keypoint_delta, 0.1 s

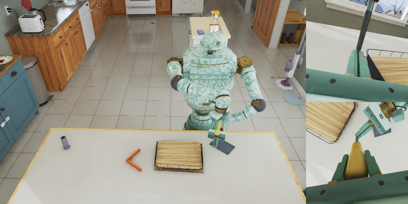R 348 1010 1079, 0 100 0, 75 0 66, 34. L 351 1192 1089, -33 5 -94, -94 0 33, 2. Base. Camera 1305, -2 60 80, 100 4 0

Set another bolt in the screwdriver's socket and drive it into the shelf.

R500504500525501521475501477 L500499500495500502504500499 B500500500
